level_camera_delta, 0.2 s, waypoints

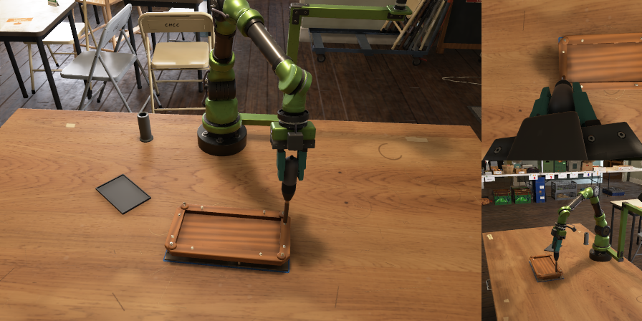R 124 617 744, 2 97 -23, -100 0 -5, 35. Camera 830, 1 61 79, 100 -1 0

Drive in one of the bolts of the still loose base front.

R492484506500500500490
